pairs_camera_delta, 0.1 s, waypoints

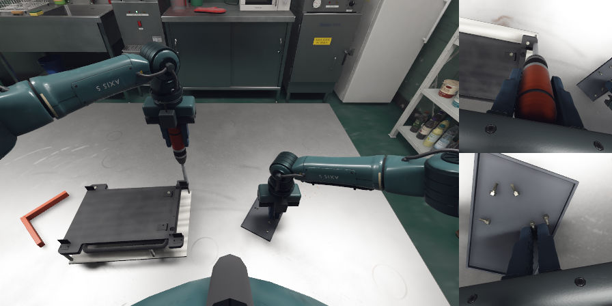R 138 189 682, 0 74 67, 100 -2 1, 8. L -136 -30 577, 0 72 70, 100 -2 2, 34. Base. Head 0 44. Camera 1385, 0 -72 -69

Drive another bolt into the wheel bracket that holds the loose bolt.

R: position x=-1 y=-3 z=+2 rotation rx=-0.3 ry=+0.0 rz=+0.5 grip=+1 | L: position x=+0 y=+4 z=+3 rotation rx=-0.1 ry=-0.4 rz=-0.1 grip=-10 | base forward=+0 left=-1 turn_left=+0.0 | head pan=+0.1 tilt=-0.4
